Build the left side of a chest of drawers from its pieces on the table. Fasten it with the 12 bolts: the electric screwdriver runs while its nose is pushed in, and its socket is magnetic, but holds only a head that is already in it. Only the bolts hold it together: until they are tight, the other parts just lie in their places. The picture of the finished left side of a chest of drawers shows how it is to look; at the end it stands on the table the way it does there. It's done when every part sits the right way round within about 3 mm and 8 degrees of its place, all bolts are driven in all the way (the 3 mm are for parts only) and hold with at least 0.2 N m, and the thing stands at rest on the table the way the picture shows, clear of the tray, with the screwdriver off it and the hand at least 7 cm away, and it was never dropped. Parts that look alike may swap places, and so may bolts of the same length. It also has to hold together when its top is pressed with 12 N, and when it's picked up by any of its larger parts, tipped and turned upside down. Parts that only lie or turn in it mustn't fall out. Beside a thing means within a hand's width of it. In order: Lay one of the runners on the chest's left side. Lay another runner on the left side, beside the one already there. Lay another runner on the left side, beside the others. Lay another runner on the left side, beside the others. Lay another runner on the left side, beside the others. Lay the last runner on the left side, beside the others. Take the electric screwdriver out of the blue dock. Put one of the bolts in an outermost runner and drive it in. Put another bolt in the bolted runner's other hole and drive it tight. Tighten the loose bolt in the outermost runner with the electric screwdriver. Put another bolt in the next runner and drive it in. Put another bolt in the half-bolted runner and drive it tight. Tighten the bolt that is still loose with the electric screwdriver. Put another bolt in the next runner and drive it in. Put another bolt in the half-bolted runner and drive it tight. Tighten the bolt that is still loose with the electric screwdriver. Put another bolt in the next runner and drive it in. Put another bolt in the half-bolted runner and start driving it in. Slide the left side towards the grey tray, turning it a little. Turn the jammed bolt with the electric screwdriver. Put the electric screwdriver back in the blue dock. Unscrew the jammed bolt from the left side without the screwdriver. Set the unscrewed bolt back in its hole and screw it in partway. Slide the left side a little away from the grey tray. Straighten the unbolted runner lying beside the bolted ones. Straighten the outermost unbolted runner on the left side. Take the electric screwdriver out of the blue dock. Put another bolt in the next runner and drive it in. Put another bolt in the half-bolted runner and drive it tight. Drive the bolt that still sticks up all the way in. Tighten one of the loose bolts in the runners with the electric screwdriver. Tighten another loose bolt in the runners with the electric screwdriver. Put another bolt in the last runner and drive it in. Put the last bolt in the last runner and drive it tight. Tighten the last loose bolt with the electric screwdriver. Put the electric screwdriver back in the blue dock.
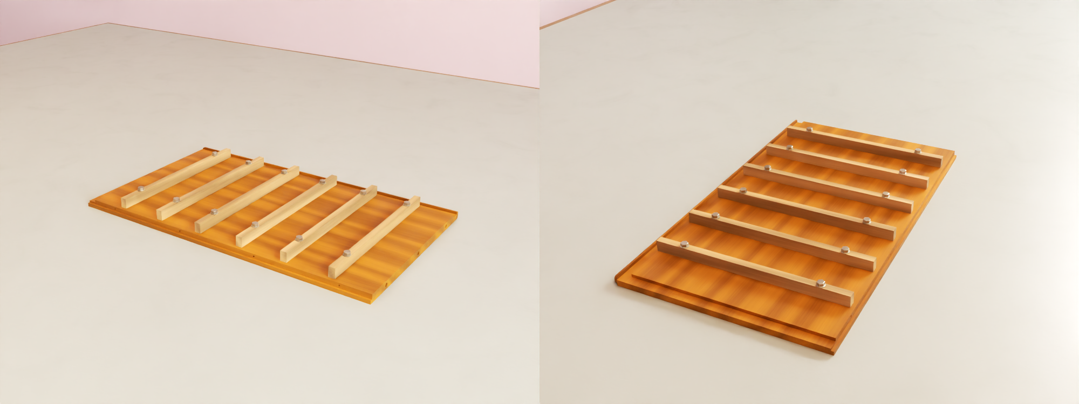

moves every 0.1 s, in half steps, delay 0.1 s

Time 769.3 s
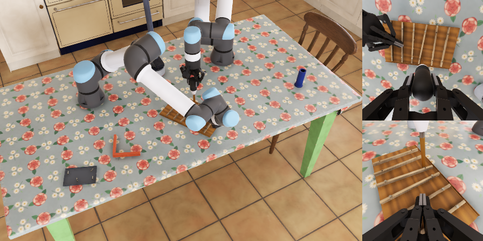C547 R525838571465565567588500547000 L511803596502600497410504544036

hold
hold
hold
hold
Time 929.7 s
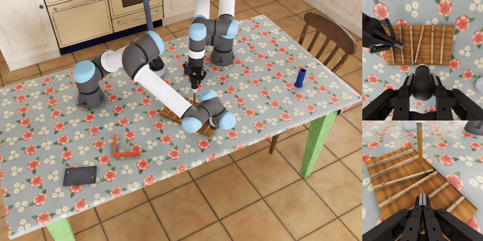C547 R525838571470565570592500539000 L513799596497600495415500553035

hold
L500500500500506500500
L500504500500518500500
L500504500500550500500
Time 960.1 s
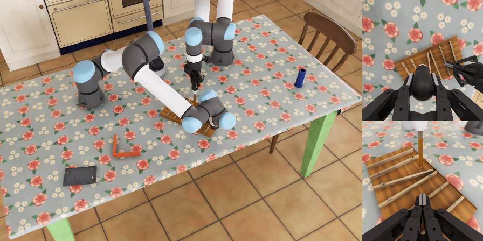C547 R525838571470565570592500539000 L513802596504600502563499423035

L500500500500468500500
L500500500500492500500
hold
hold
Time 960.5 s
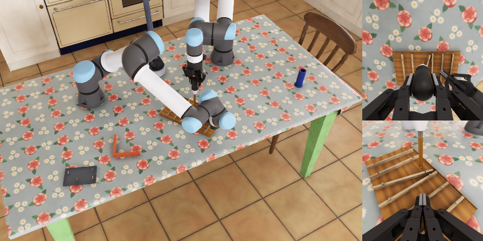C547 R525838571470565570592500539000 L513802596503600504585500447035

hold
hold
hold
hold
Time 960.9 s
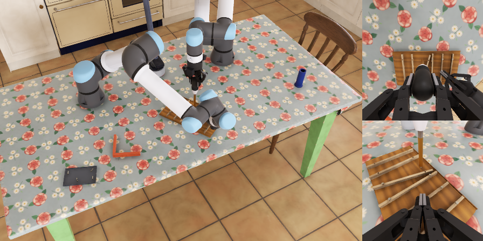C547 R525838571470565570592500539000 L513802596503600504585500447035

hold
hold
hold
hold
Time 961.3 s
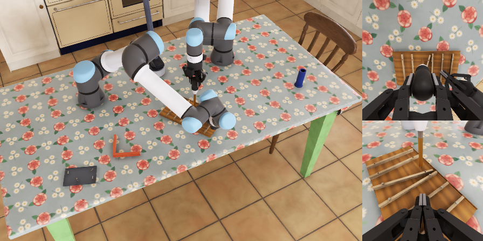C547 R525838571470565570592500539000 L513802596503600504585500447035

hold
hold
hold
hold
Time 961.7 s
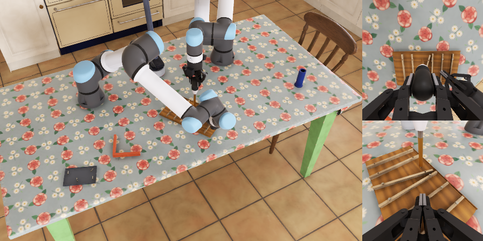C547 R525838571470565570592500539000 L513802596503600504585500447035

hold
hold
hold
hold
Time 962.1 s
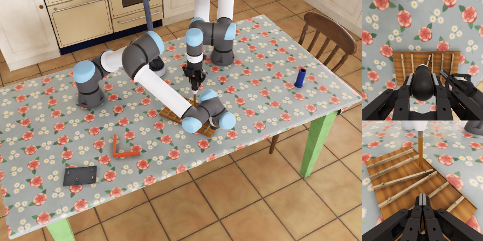C547 R525838571470565570592500539000 L513802596503600504585500447035

hold
hold
hold
hold
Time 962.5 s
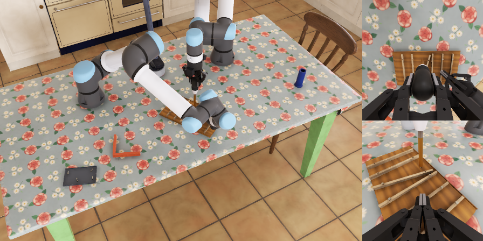C547 R525838571470565570592500539000 L513802596503600504585500447035

hold
hold
hold
hold
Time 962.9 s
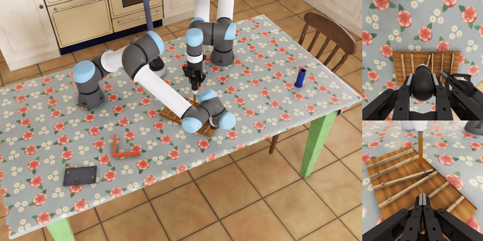C547 R525838571470565570592500539000 L513802596503600504585500447035

hold
hold
hold
hold
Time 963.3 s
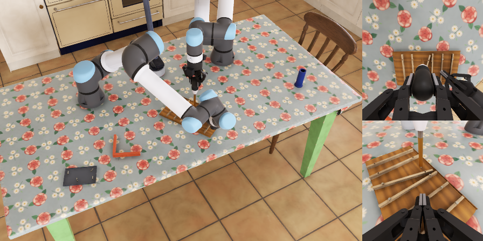C547 R525838571470565570592500539000 L513802596503600504585500447035

hold
hold
hold
hold
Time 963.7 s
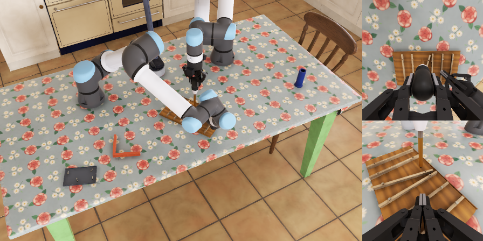C547 R525838571470565570592500539000 L513802596503600504585500447035

hold
hold
hold
hold
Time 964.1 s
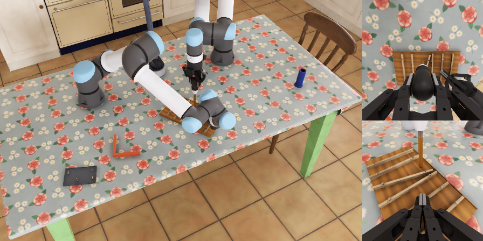C547 R525838571470565570592500539000 L513802596503600504585500447035

hold
hold
hold
hold
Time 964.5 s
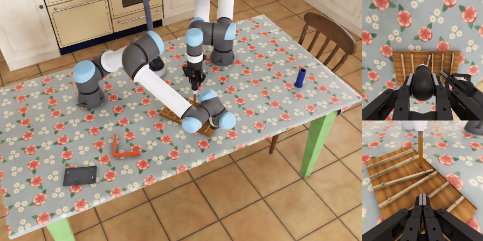C547 R525838571470565570592500539000 L513802596503600504585500447035

hold
hold
hold
hold
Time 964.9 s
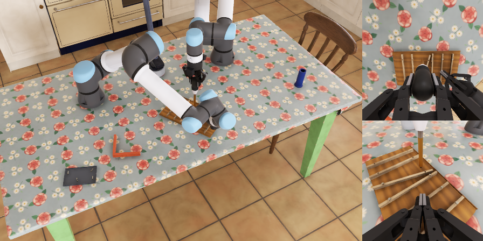C547 R525838571470565570592500539000 L513802596503600504585500447035

hold
hold
hold
hold
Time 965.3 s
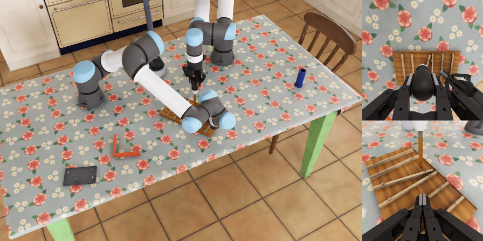C547 R525838571470565570592500539000 L513802596503600504585500447035

hold
hold
hold
hold
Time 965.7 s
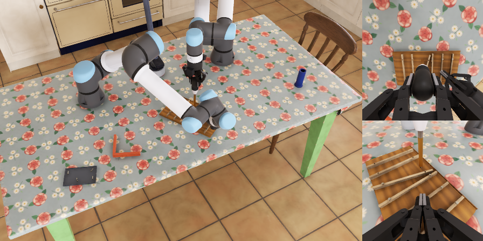C547 R525838571470565570592500539000 L513802596503600504585500447035

hold
hold
hold
hold
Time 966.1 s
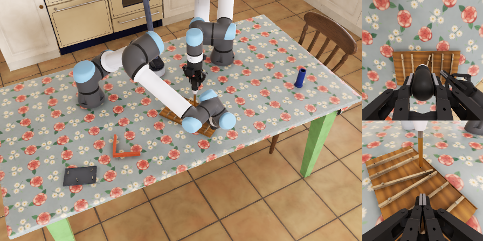C547 R525838571470565570592500539000 L513802596503600504585500447035

hold
hold
hold
hold
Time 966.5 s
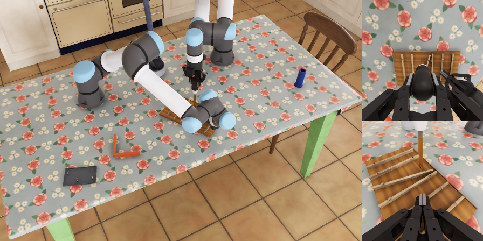C547 R525838571470565570592500539000 L513802596503600504585500447035

hold
hold
hold
hold
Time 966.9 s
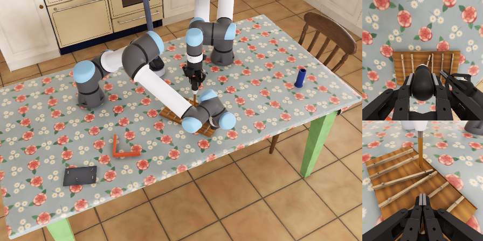C547 R525838571470565570592500539000 L513802596503600504585500447035

hold
hold
hold
hold
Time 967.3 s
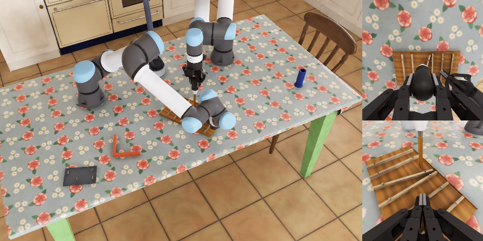C547 R525838571470565570592500539000 L513802596503600504585500447035

hold
hold
hold
hold
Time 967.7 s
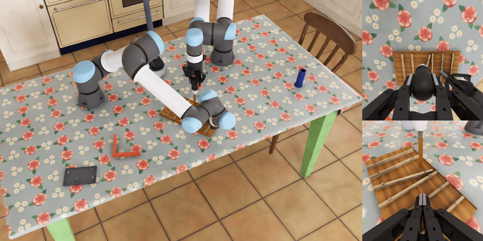C547 R525838571470565570592500539000 L513802596503600504585500447035

hold
hold
hold
hold
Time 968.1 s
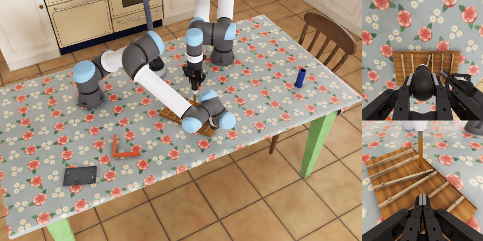C547 R525838571470565570592500539000 L513802596503600504585500447035

hold
hold
hold
hold
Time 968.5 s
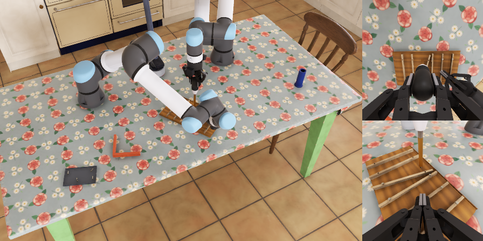C547 R525838571470565570592500539000 L513802596503600504585500447035

hold
hold
hold
hold
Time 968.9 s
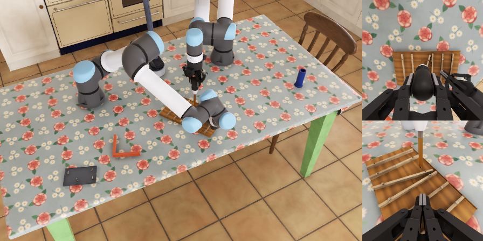C547 R525838571470565570592500539000 L513802596503600504585500447035

hold
hold
hold
hold
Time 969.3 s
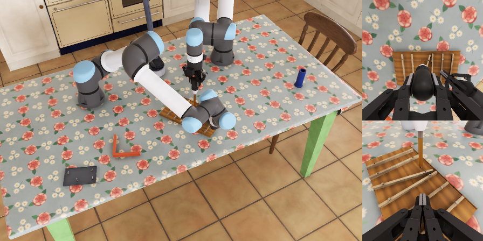C547 R525838571470565570592500539000 L513802596503600504585500447035

hold
hold
hold
hold
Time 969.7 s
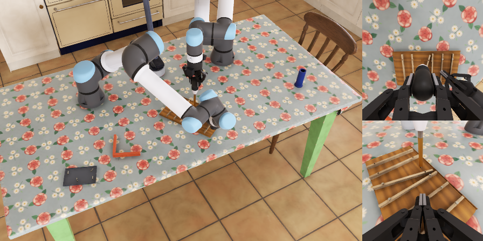C547 R525838571470565570592500539000 L513802596503600504585500447035

hold
hold
hold
hold
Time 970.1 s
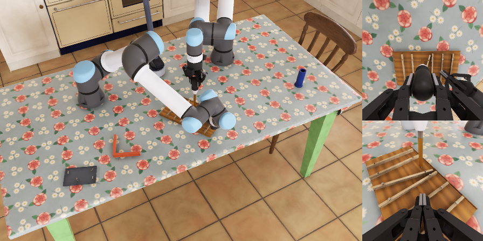C547 R525838571470565570592500539000 L513802596503600504585500447035

hold
hold
hold
hold
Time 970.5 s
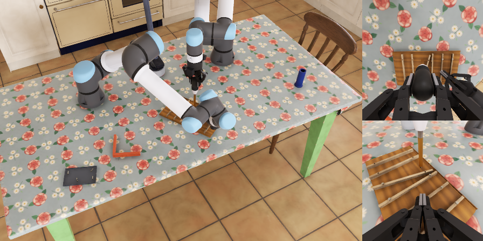C547 R525838571470565570592500539000 L513802596503600504585500447035

hold
hold
hold
hold
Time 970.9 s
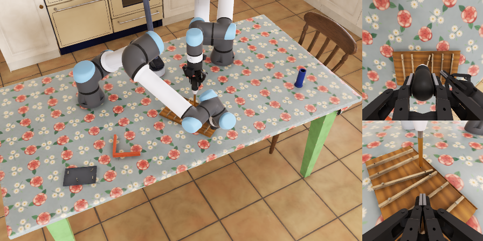C547 R525838571470565570592500539000 L513802596503600504585500447035

hold
hold
hold
hold
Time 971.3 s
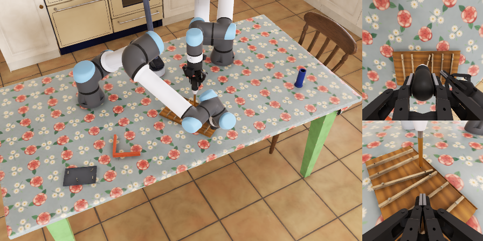C547 R525838571470565570592500539000 L513802596503600504585500447035

hold
hold
hold
L500494500
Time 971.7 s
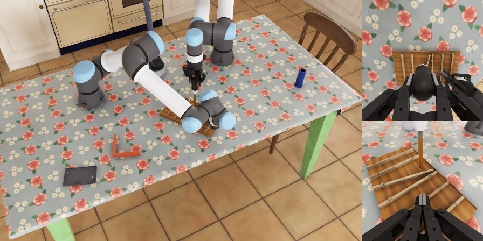C547 R525838571470565570592500539000 L513802596503600504585500447035

L500486500
L500472500500512500500
L502462501500528500500
L513460501500556500500
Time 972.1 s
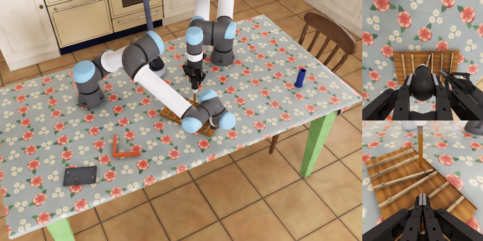C547 R525838571470565570592500539000 L513799596503600503583499444035

L525460502500584500500
L534472506502600501500
L541490507500606500500
L541500507500608500500
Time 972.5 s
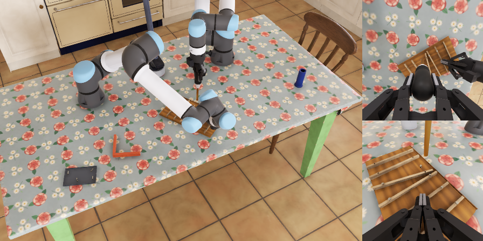C547 R525838571470565570592500539000 L517792597504600501538499408035

L538500508501608498500
L537500510501608498500
L536502507500606500500
L534502506500610500500
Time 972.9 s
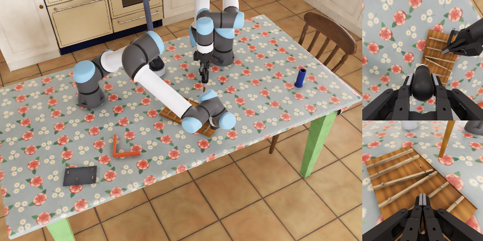C547 R525838571470565570592500539000 L526792599504600498459499409035

L534502506501610498500
L533500506498606499500
R498512504498500499514 L534500506500608500500
R499500502 L534500506501608498500
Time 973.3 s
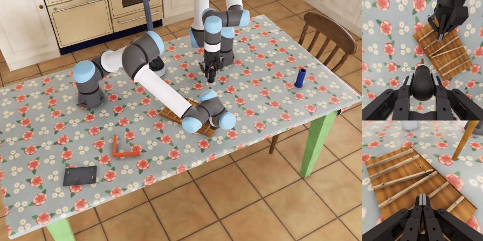C547 R525838571470565570592500539000 L534793600500600495405499469035

R496484498500500500491 L534500506501608498500
R508454482 L534500508500608500500
R516438463498500499494 L534502508500608500500
R502448486491486496500 L536504507501608498500
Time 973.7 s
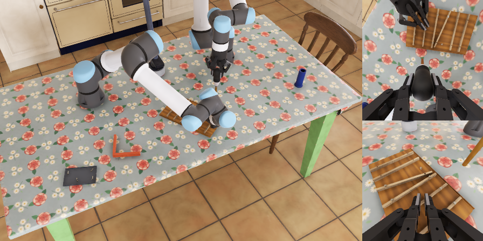C547 R525834569470565570592500539005 L542793602497600496413499549035

R482468527481470489500 L538502508501608498500
R476486550472456483500 L540500509500608500500
R474498550467446477500 L542502508500608500500
R475504546465442469500 L544502509500602500500
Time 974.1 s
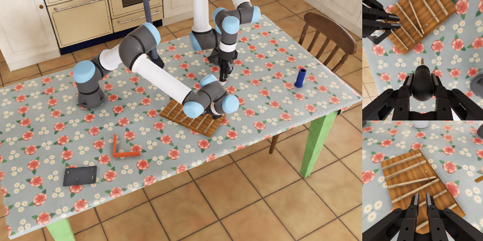C547 R523826572464575555583499556014 L550794603495600499477500597035

R477504542467442466500 L543502510501592498500
R479504543470442463500 L538502508501570498500
R481504544474442460500 L528502506501546498500
R480506546479442458500 L512502492500524500500
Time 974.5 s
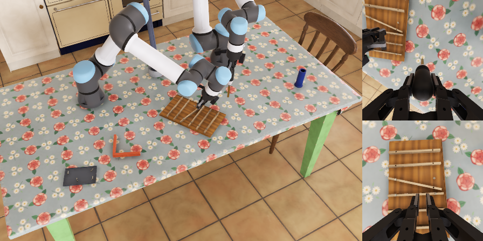C547 R518828582468593520551499586014 L559795605496600502543500590035

R479510548485444459500 L495504476
R481516548490452463500 L485508460
R483520543494462469500 L481512450
R487526529497478481500 L478514445
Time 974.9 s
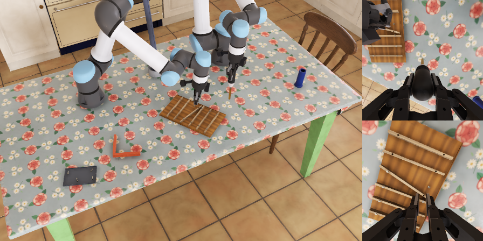C547 R514830592493600501513500599014 L560796601496600503552499585035

R494526513 L479514443498500499500
R498520504 L481512448
L483510455
L487508466
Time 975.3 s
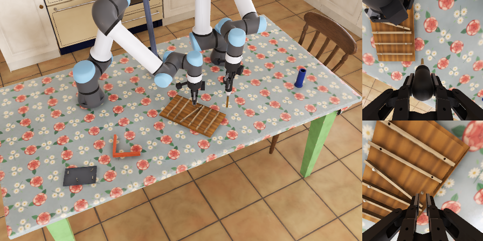C547 R512835596501600499503501600014 L555800589497600503552499585035

L491506476
L495502487
hold
hold
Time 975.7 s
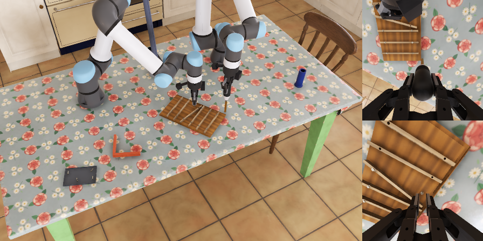C547 R513835596501600499504501600014 L553801583496600503552499585035

hold
hold
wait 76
R500504500 L502500501
R500508500 L503504503
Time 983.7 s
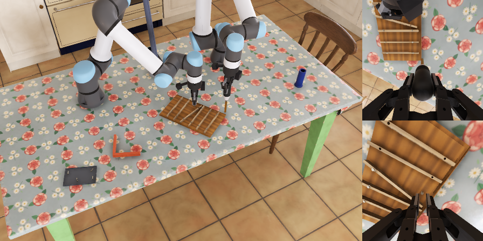C547 R513835596501600499504501600014 L553801583496600503552500585035

R500510500 L503506503
R500510500 L502504501
R500510500 L500506500
R499510497 L498506499
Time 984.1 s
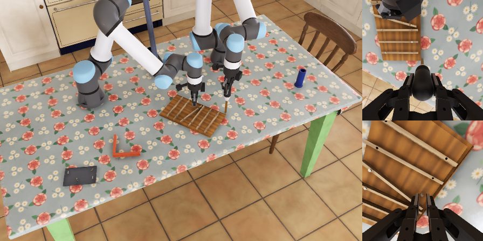C547 R512837596501600499504501600014 L554803583496600502552500585035

R498510499 L498506499
R500510500 L500506500
R500506500 L500506500
L500504500
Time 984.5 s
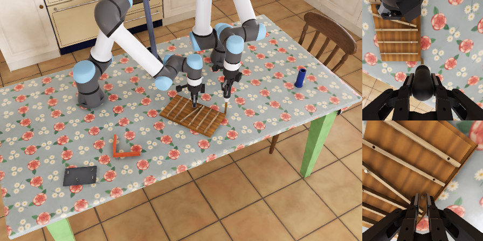C547 R512840596501600499504501600014 L553805583496600503552500585035

hold
hold
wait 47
R500500500500500500486
hold
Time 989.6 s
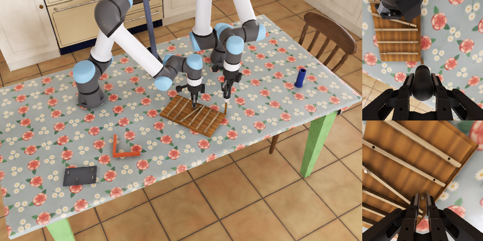C547 R512840596501600499504501600014 L553805583496600503552500585035

hold
hold
hold
hold
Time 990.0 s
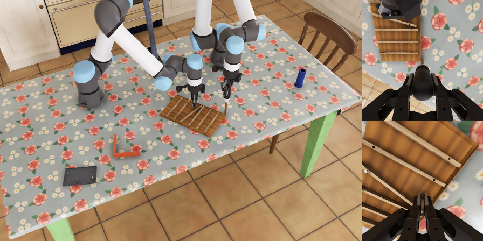C547 R512840596501600499503501600005 L553805583496600503552500585035

hold
hold
hold
hold
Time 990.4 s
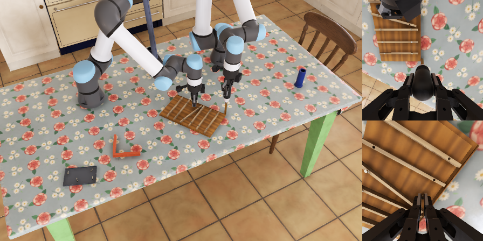C547 R512840596501600499503501600005 L553805583496600503552500585035

hold
hold
hold
hold
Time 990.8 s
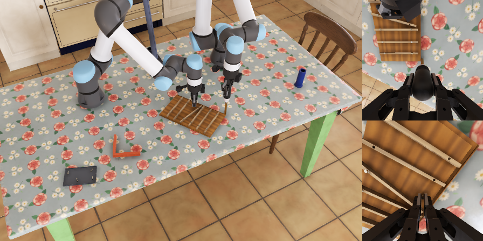C547 R512840596501600499503501600005 L553805583496600503552500585035

hold
hold
hold
hold
